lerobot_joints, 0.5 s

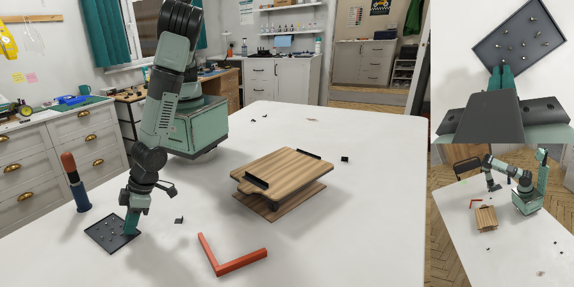R joints 41 62 -24 113 49 -3 20, 157 -474 24, -21 -36 -91, -87 50 0, 6. Camera 717 -763 517, -57 71 -41, 80 59 -8
{"j1.pos": 40.8, "j2.pos": 61.7, "j3.pos": -24.0, "j4.pos": 113.1, "j5.pos": 49.3, "j6.pos": -2.5, "j7.pos": 19.6, "grip.pos": 6}

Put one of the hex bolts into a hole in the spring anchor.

{"j1.pos": 19.7, "j2.pos": 57.1, "j3.pos": -33.2, "j4.pos": 121.4, "j5.pos": 55.0, "j6.pos": 3.8, "j7.pos": 26.3, "grip.pos": 0}
